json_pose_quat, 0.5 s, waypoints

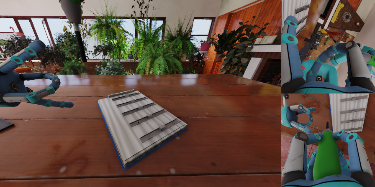R 426 -11 323, 1 0 -100, -71 -71 -1, 26, tips 0 -20 122, 20 0 122, 0 19 122, -21 0 122. L 435 55 151, -1 -100 -6, 95 -3 30, 0, tips 0 5 111, 76 0 122, 0 -6 111, -85 0 118. Base. Head -24 25. Camera 162 -37 224, 83 -36 -42, -40 -92 0
{"right": {"position": [0.426, -0.011, 0.323], "rotation": [0.002, -0.924, 0.382, -0.007], "gripper": 0.026, "thumb": [0.000, -0.020, 0.122], "index": [0.020, 0.000, 0.122], "middle": [0.000, 0.019, 0.122], "ring": [-0.021, 0.000, 0.122]}, "left": {"position": [0.435, 0.055, 0.151], "rotation": [0.553, 0.589, 0.425, -0.408], "gripper": 0.000, "thumb": [0.000, 0.005, 0.111], "index": [0.076, 0.000, 0.122], "middle": [0.000, -0.006, 0.111], "ring": [-0.085, 0.000, 0.118]}, "base": [0.000, 0.000, 0.000], "head": [-0.415, 0.437]}

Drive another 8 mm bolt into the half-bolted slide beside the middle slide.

{"right": {"position": [0.426, -0.011, 0.324], "rotation": [-0.003, -0.924, 0.382, -0.005], "gripper": 0.012, "thumb": [0.001, 0.011, 0.101], "index": [-0.020, -0.002, 0.089], "middle": [0.003, -0.021, 0.089], "ring": [0.018, -0.002, 0.089]}, "left": {"position": [0.429, 0.003, 0.156], "rotation": [0.563, 0.555, 0.428, -0.438], "thumb": [0.000, -0.001, 0.105], "middle": [0.000, 0.004, 0.102]}, "head": [-0.417, 0.437]}
